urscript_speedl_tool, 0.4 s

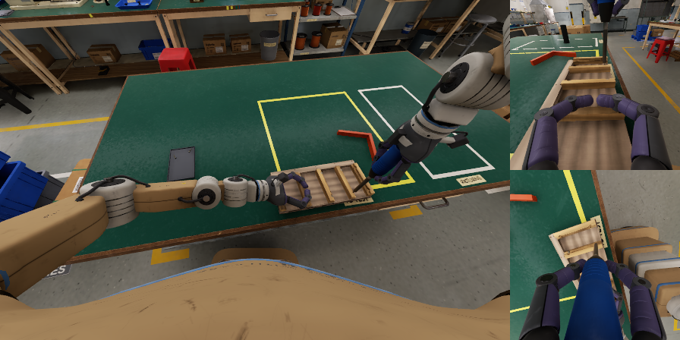R 318 371 238, 0 100 1, -18 1 -98, 24, tips 0 -20 146, 0 21 146. L 168 480 238, 95 28 17, 18 0 -98, 3, tips 0 10 130, 0 -10 131. Base. Head 0 57. Camera 531, 0 84 54, 100 0 0

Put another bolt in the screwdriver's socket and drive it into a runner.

speedl(in_tool([-0.002, 0.000, 0.012, 0.00, 0.00, 0.00]), a=5) # right
rq_move(236) # right
set_thumb([0.000, 0.000, 0.000]) # right
set_index([0.000, 0.000, 0.000]) # right
speedl(in_tool([0.000, 0.000, 0.000, 0.00, 0.00, 0.00]), a=5) # left
rq_move(248) # left
set_thumb([0.000, 0.000, 0.000]) # left
set_index([0.000, 0.000, 0.000]) # left
set_base([0.000, 0.000, 0.000])
set_head([0.00, 0.00])
